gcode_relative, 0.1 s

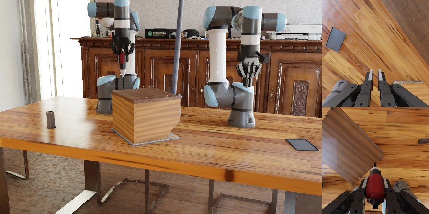R 359 -154 370, 0 0 -100, 5 -100 0, 30. L 482 480 301, 0 0 -100, 75 -67 0, 10. Camera 1868 602 491, -92 -33 -22, -34 94 0

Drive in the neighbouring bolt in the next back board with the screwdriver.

T1 G91 G1 X0.0 Y-0.1 Z-0.9 A0.0 B0.0 C0.0 S1.2
